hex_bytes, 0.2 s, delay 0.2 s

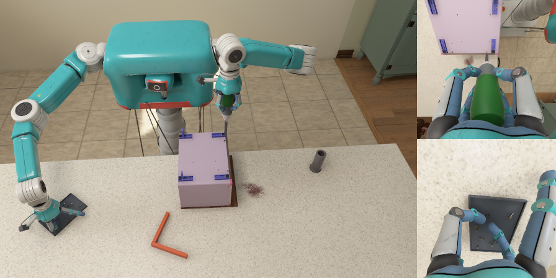R -556 1071 530, 0 100 0, -25 0 97, 9, tips 0 -11 111, 96 0 108, 0 11 111, -95 0 110. L 58 738 782, 0 100 1, -74 -1 68, 29, tips 0 23 122, 21 0 123, 0 -19 122, -21 0 122. Base. Camera 1088, -1 76 65, 100 1 0

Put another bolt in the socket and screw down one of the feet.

7FD8038318147F08B9ED5800800800800800800800800800800800800800800800800800800E32800800800800800800800800800800800800800800800
